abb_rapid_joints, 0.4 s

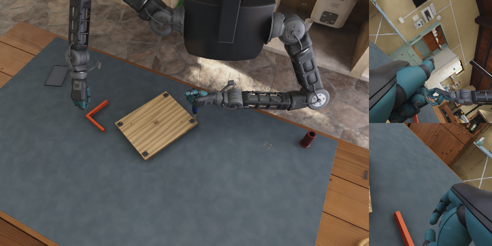R joints 26 129 -81 120 26 10 70, 260 -589 128, 0 1 -100, 100 0 0, 3, tips 17 34 106, 18 60 108, 6 43 74, -10 40 66. L joints 24 37 -80 128 35 2 83, 203 -150 230, -51 -86 7, -86 50 -10, 0, tips 55 -100 78, 23 -33 64, 5 -30 61, -11 -28 61. Torso joints 328. Base. Camera 987 -71 1172, -54 -5 -84, -10 100 0
T_ROB_R: MoveAbsJ [25.7,129.4,-81.4,119.9,26.5,9.8,69.5], vmax, fine, tool0;
T_ROB_R: g_MoveTo 2.6;
T_ROB_R: Set_thumb [17.3,34.0,106.1];
T_ROB_R: Set_index [18.3,59.9,108.0];
T_ROB_R: Set_middle [6.4,43.3,73.9];
T_ROB_R: Set_ring [-9.9,40.2,66.2];
T_ROB_L: MoveAbsJ [23.9,36.5,-80.2,127.9,34.8,2.0,83.0], vmax, fine, tool0;
T_ROB_L: g_MoveTo 0.0;
T_ROB_L: Set_thumb [54.6,-99.5,78.1];
T_ROB_L: Set_index [22.6,-32.9,63.8];
T_ROB_L: Set_middle [5.4,-29.9,61.3];
T_ROB_L: Set_ring [-10.6,-28.4,61.2];
Set_torso [328.2];
Set_base [0.0,0.0,0.0];

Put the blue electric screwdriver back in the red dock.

T_ROB_R: MoveAbsJ [25.8,129.4,-81.4,120.0,26.5,9.7,69.5], vmax, fine, tool0;
T_ROB_R: g_MoveTo 2.3;
T_ROB_R: Set_thumb [17.4,33.8,106.2];
T_ROB_R: Set_index [18.4,60.2,108.0];
T_ROB_R: Set_middle [6.4,43.3,74.0];
T_ROB_R: Set_ring [-9.9,40.2,66.3];
T_ROB_L: MoveAbsJ [23.8,36.6,-80.6,127.2,34.9,3.1,83.2], vmax, fine, tool0;
T_ROB_L: Set_thumb [54.5,-99.5,78.1];
T_ROB_L: Set_index [22.1,-34.9,62.2];
T_ROB_L: Set_middle [5.1,-34.0,56.7];
T_ROB_L: Set_ring [-11.3,-30.9,57.5];
